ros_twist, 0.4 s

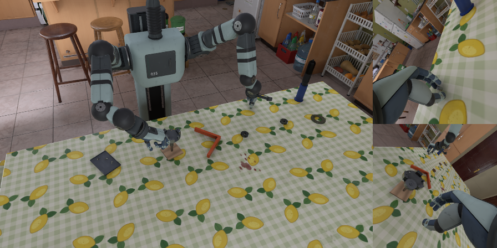R 549 -140 155, -1 0 -100, 3 100 0, 30, tips 12 18 105, 20 61 106, 5 61 105, -8 34 56. L 299 434 16, 0 -1 -100, 81 -58 0, 17, tips 12 -24 104, 20 -55 105, 5 -54 105, -8 -34 55. Base. Camera 1208 -268 882, -69 26 -68, 34 94 1

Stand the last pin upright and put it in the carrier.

right_twist: {linear: {x: 0.000, y: 0.000, z: 0.000}, angular: {x: 0.00, y: 0.00, z: 0.00}}
right_gripper: {position: 0.030}
right_thumb: {thumb_x: 0.000, thumb_y: 0.000, thumb_z: 0.000}
right_index: {index_x: 0.000, index_y: 0.000, index_z: 0.000}
right_middle: {middle_x: 0.000, middle_y: 0.000, middle_z: 0.000}
right_ring: {ring_x: 0.000, ring_y: 0.000, ring_z: 0.000}
left_twist: {linear: {x: 0.000, y: 0.000, z: 0.000}, angular: {x: 0.00, y: 0.00, z: 0.00}}
left_gripper: {position: 0.006}
left_thumb: {thumb_x: 0.000, thumb_y: -0.018, thumb_z: -0.004}
left_index: {index_x: -0.003, index_y: 0.008, index_z: -0.002}
left_middle: {middle_x: 0.000, middle_y: 0.007, middle_z: -0.002}
left_ring: {ring_x: 0.000, ring_y: 0.000, ring_z: -0.009}
cmd_vel: {linear: {x: 0.000, y: 0.000}, angular: {z: 0.000}}
